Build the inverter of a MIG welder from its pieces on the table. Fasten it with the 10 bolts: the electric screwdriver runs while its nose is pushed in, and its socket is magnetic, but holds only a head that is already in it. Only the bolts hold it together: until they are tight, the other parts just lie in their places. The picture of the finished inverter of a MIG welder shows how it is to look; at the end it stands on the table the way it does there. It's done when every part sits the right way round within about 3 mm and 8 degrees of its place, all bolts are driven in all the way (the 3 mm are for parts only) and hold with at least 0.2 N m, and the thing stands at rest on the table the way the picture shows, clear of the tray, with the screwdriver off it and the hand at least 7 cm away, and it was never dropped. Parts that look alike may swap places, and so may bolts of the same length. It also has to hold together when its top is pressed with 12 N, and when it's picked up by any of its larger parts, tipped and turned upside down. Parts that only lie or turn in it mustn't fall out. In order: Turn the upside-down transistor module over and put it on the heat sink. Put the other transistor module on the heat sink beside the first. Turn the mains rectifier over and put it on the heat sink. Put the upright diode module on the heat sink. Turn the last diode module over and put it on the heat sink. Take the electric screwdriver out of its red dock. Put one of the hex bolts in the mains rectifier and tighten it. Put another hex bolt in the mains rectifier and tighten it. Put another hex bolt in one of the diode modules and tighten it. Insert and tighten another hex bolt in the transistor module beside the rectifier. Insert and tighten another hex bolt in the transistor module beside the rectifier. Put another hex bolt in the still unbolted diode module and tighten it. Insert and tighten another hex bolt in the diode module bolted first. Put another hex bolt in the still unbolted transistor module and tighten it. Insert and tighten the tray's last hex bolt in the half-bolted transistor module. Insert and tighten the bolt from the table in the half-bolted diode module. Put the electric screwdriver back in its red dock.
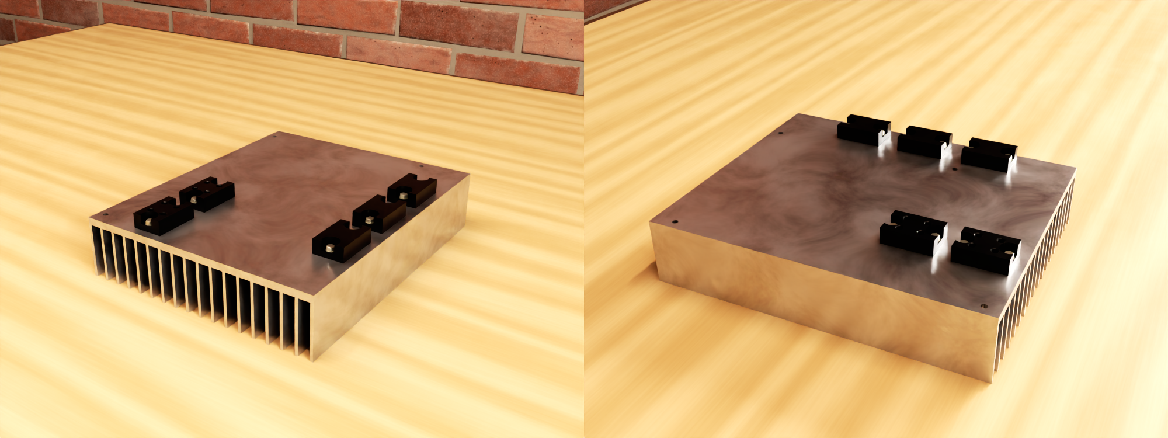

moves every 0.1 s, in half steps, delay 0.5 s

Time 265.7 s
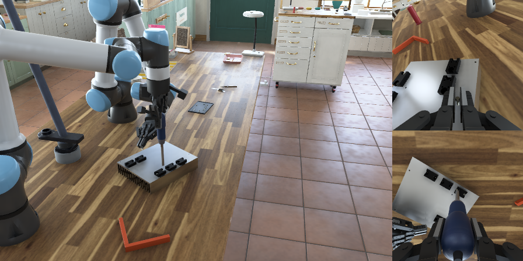C527 R469633524500600499476499403034 L447673561465549420421531553006

L547506593509532461500
L544508594509532461500
L540510593510532463500
L540512597510534465500
L541512599511534468500
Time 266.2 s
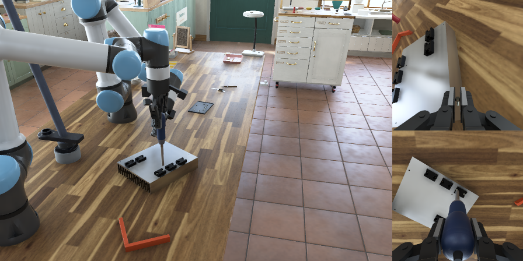C527 R469633524500600499476499403034 L458675588471564429452554569006

L543512602511536468500
L540510603511536468500
L542508604511536470500
L543504600512538472500
L543504598512540472500
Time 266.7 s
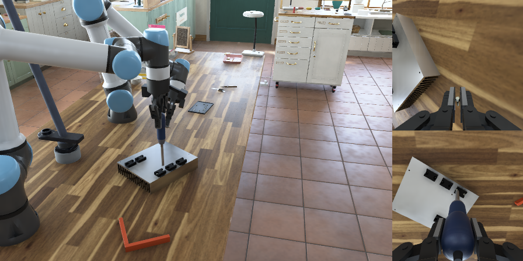C527 R469633524500600499476499403034 L469678614476577441495560580006

L543504598514540472500
L543506600514540474500
L542508604514540474500
L540508605515540477500
L542508606515540479500
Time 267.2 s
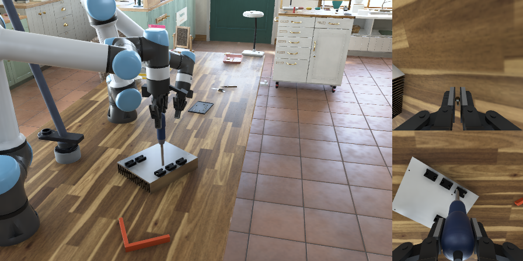C527 R469633524500600499476499403034 L481680642482587455538549579006

L542510604515540479500
L544512604517542479500
L545508600518542484500
L547504601518542484500
L542508596518540486500
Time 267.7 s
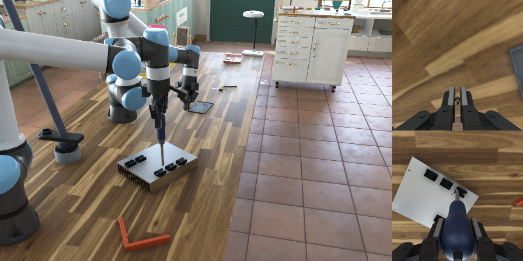C527 R469633524500600499476499403034 L491681669489595470574528561006

L534514588517536487500
L529518572515530489500
L523520552512522492500
L516520528507512495500
L510518512
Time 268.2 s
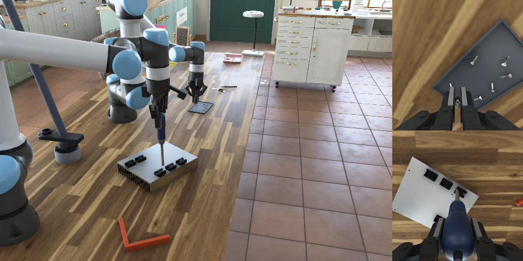C527 R469633524500600499476499403034 L503684696497599486595507530006

L503516505
L500512500502500498500
L500506500
L500502500500500500504
hold
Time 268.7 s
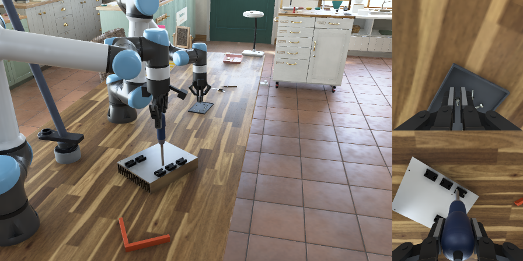C527 R469633524500600499476499403034 L509689710501600495600500510006

hold
hold
hold
hold
hold
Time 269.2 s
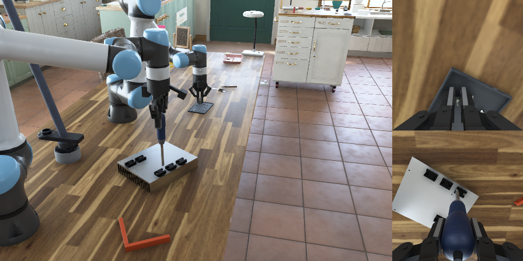C527 R469633524500600499476499403034 L509691710501600495600499509011

L500492500
L500482498
L501472486
L501468476
L502472474
L503484478
L503494488
hold
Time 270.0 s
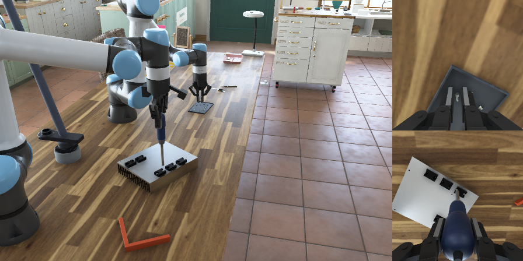C527 R469633524500600499476499403034 L509688710501600495600499510010

hold
hold
hold
hold
hold
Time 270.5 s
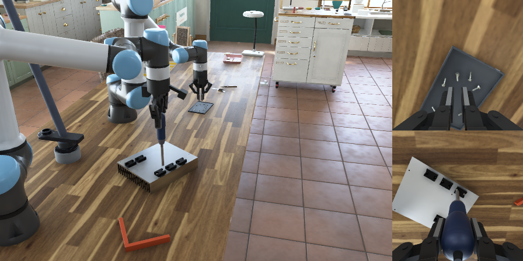C527 R469633524500600499476499403034 L509683705501600496600499510010

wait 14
L499506506500498500500
L497512514500496500500
L496516520500494500500
L497516522500494500500
L496518518
L497520512
L497518505
L498514502
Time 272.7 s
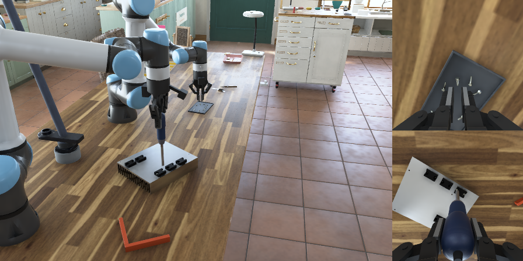C527 R469633524500600499476499403034 L509685707501600495599499511010

L500508500
L500506500
L500504500
L500506500
hold
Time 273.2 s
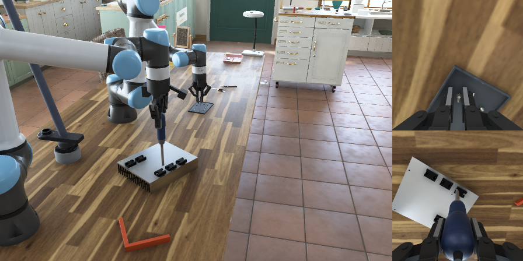C527 R469633524500600499476499403034 L508690710501600495599499514010

hold
L500502500500498500497
L500502500500498500504
hold
L500502500500500500507
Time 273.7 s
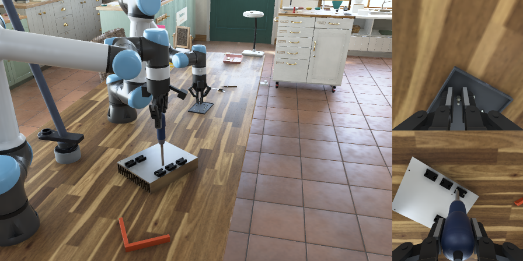C527 R469633524500600499476499403034 L508691710501600496599499514010

hold
hold
hold
hold
hold
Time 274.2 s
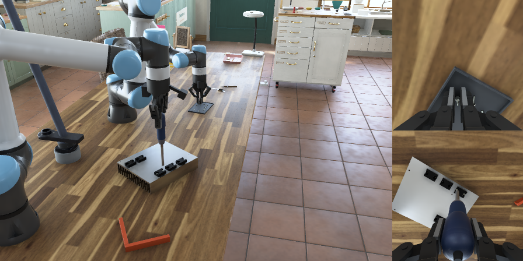C527 R469633524500600499476499403034 L508691710501600496599499514007

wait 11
L500494500
L498486502
L494474490500498502500
L492464474499494506500
L484462451498488510500
L477468431496480516500
L470476413498474520500
L464486404497472524500
L461492399497472524500
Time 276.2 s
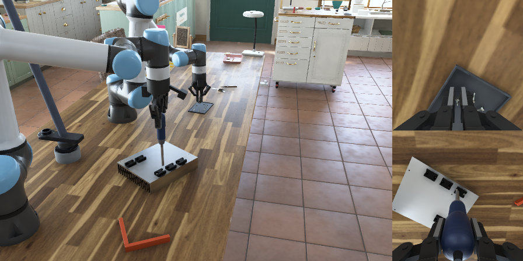C527 R469633524500600499476499403034 L508688709501600495599500515006

L463492393499472524500
L463492393499472524500
L460494395501472525500
L456494394501472525500
L456492394501474525500
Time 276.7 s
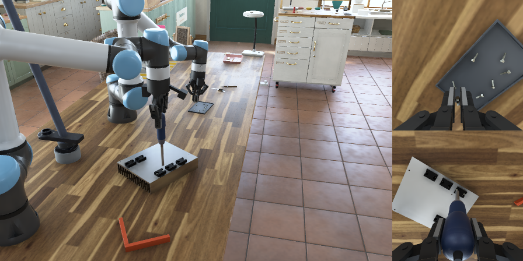C527 R469633524500600499476498403034 L501681690488599493593514534006

L456492394502474527500
L458492396504472528500
L461492399504472526500
L468494398506474526500
L468494396506476526500
